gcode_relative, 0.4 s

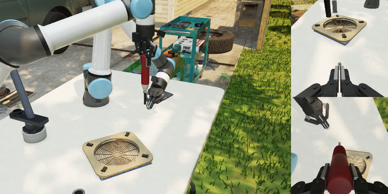R 434 247 354, 0 0 -100, 85 -53 0, 35. L 418 352 88, -2 -89 -46, -100 4 -2, 2. Camera 871 -792 732, -35 83 -44, 92 39 1

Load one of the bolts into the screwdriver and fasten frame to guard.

T1 G91 G1 X0.0 Y0.0 Z0.0 A0.0 B0.0 C0.0 S25.7
T2 G91 G1 X10.4 Y-69.2 Z4.8 A-13.8 B1.1 C1.0 S0.0
